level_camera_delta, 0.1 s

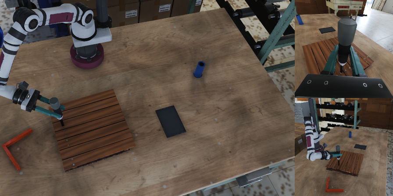R -261 1034 557, 92 31 -22, -23 0 -97, 29. Camera 1210, 7 85 52, 100 -8 0

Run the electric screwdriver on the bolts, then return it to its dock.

R498499498501520500471
